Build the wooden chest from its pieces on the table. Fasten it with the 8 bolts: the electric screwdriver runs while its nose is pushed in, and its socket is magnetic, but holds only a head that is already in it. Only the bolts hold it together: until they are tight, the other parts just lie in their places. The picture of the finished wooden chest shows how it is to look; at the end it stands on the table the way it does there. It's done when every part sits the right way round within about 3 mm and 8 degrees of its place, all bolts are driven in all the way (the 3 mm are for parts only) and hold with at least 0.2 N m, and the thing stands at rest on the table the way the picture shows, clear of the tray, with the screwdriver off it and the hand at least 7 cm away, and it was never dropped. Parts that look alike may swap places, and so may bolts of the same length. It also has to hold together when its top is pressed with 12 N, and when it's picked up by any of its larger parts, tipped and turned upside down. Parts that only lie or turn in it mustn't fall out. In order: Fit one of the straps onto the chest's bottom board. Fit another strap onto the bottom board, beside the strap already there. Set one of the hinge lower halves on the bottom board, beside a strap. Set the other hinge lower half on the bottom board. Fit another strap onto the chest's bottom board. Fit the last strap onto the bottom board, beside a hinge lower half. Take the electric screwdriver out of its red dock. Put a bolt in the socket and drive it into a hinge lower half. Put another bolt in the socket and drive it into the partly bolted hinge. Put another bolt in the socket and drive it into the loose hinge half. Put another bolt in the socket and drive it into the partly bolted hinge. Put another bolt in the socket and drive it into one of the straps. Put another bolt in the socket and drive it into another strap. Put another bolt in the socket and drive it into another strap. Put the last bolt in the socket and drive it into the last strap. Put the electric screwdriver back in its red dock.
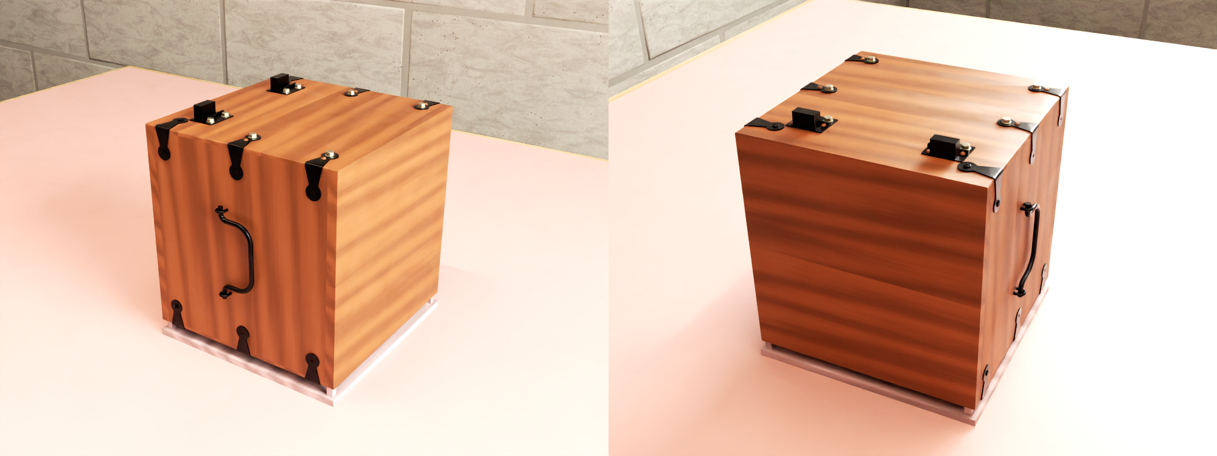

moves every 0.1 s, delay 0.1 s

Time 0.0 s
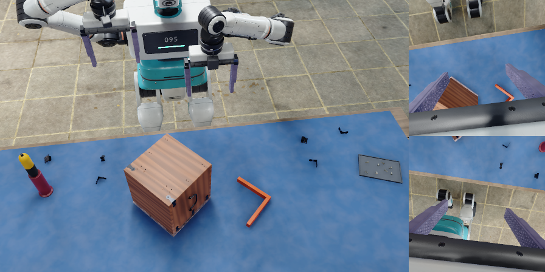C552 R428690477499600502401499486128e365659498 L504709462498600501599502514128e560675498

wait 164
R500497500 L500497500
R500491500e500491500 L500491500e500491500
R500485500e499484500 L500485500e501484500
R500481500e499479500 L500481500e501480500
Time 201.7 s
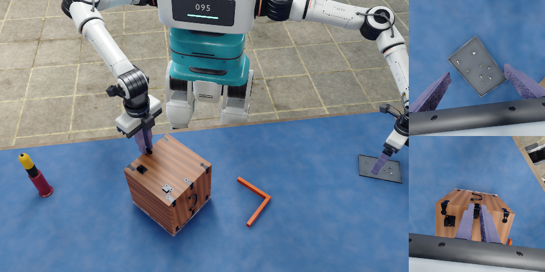C552 R455722413502600499564499577014e414637473 L657764432498600499567502574120e636666496

R501500500
R501500500
hold
hold
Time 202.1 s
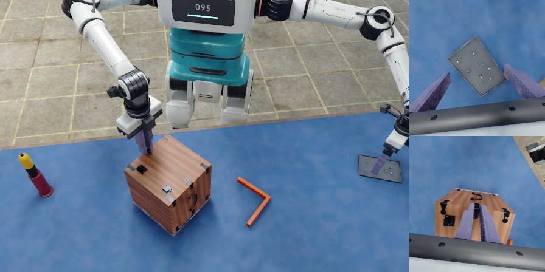C552 R455723413502600499564499577014e414637473 L657764432498600499567502574120e636666496

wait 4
R500501500
hold
R500501500
R500501500
R500502500
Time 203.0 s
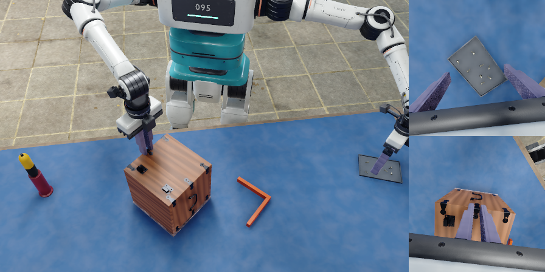C552 R455723413502600499564499577014e414637473 L657764432498600499567502574120e636666496

hold
R499501499
hold
hold
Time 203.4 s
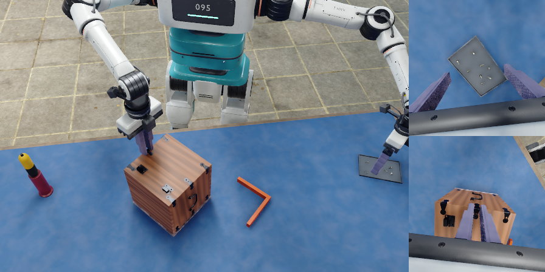C552 R455723413502600499564499577014e414637473 L657764432498600499567502574120e636666496

R500501500
hold
hold
R500501500500500500515
R500501500500500500509
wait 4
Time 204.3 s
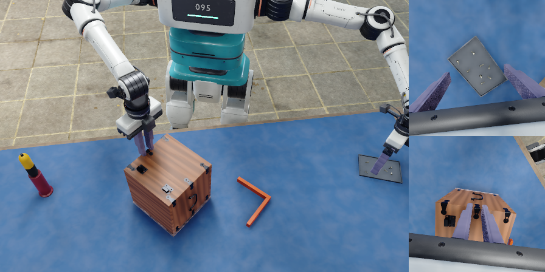C552 R455723413502600499564499577023e414637473 L657764432498600499567502574120e636666496

hold
hold
hold
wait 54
R500499501
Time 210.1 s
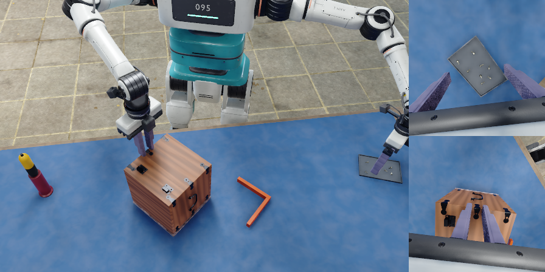C552 R455723413502600499564499577023e414637473 L657764432498600499567502574120e636666496

R500497501
R497487500500499500500
R492476500500497501540
R480473500499492503540
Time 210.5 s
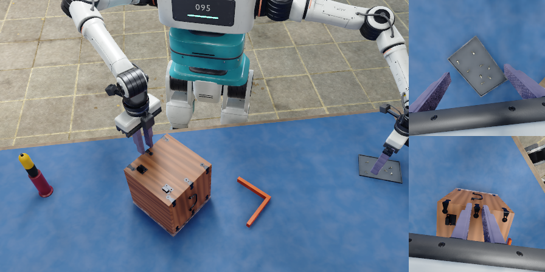C552 R454719413502600499563499578023e414636473 L657764432498600499567502574120e636666496

R467476499499487506540
R457480499499484508540
R453484499499483508540e486490513
R453487499500483509540
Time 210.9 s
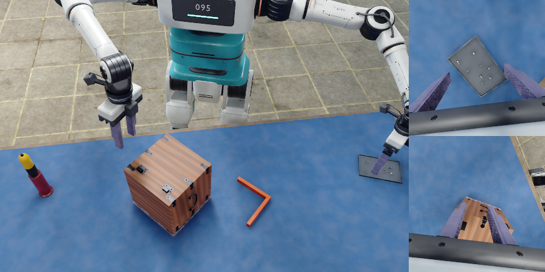C552 R439709413493600497545506589059e409631478 L657764432498600499567502574120e636666496

R454489498500483509534
R452492498501483509500
R450494499501483510500
R450496498501483510500e482506510
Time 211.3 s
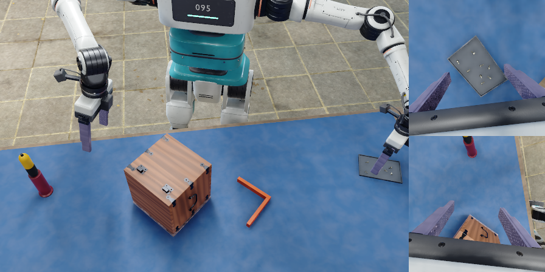C552 R417705412481598494519510598100e402629484 L657764432498600499567502574120e636666497

R452498498502483510500
R451499498503484510500
R451499497503484510500
R452501497504485509500e485513508
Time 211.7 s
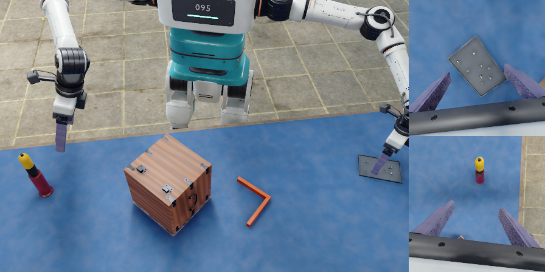C552 R396704411469594490491507599100e394632488 L657764432498600499567502574120e636666496

R452506498504486509500
R456513498503488508500
R466519497502492506500
R479518497501496503500e493515500 L500500500
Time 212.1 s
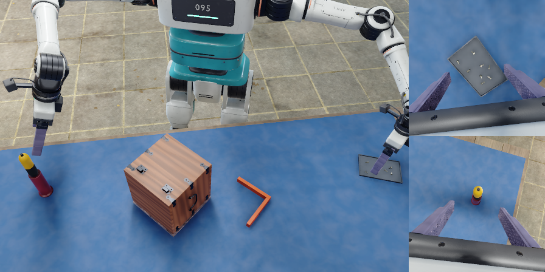C552 R376708410460591488471500596100e388637491 L657764432498600499567502574120e636666496

R490512498
R496507499
R498503499
R500502499
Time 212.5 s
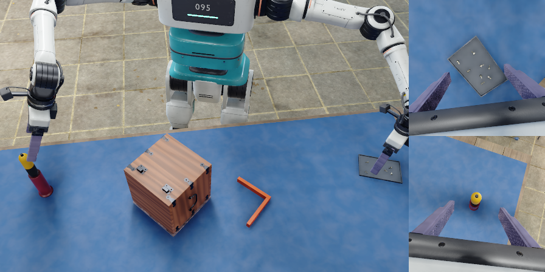C552 R371713409458590488469499595100e387641491 L657764432498600499567502574120e636666496

R500501500
hold
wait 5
R500501500
R499504499
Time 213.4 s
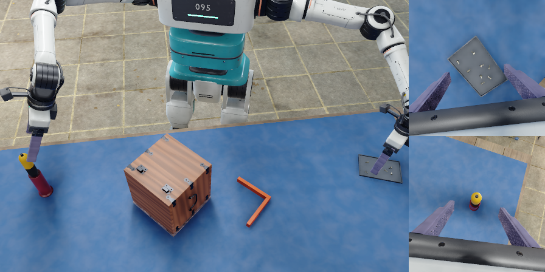C552 R371713409458590488469499595100e386642491 L657764432498600499567502574120e636666496

R497508498
R493515497
R490520496
R489522495
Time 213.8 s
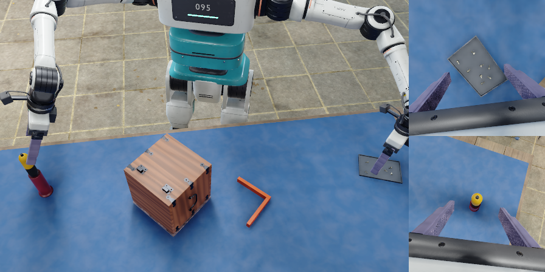C552 R370717409458590488469499595100e387644490 L657764432498600499567502574120e636666496

R490522496
R491520496
R492517497500500501460
R493514497500500501460
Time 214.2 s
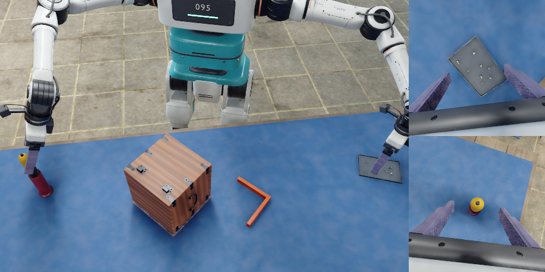C552 R365727407458590488469499595100e387649488 L657764432498600499567502574120e636666496

R493514498500500500460
R492514498499500500460
R493514498499500500473
R494511499
